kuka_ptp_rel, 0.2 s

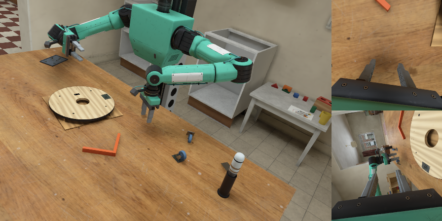R joints 51 41 -47 106 -59 51 -142, 567 -43 231, 0 98 -18, -1 -18 -98, 45. L joints 105 69 -114 115 -90 78 23, 502 373 82, 1 0 -100, -38 -93 0, 54. Torso joints 533. Base. Camera 1305 999 752, -71 -47 -52, -63 75 19

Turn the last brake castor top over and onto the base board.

R: PTP_REL {A1 -0.31, A2 -0.22, A3 0.22, A4 0.13, A5 0.05, A6 -0.35, A7 -0.55}
L: PTP_REL {A1 0.03, A2 5.93, A3 0.56, A4 -0.95, A5 -0.44, A6 1.47, A7 5.35}
L: GRIP(53.4)
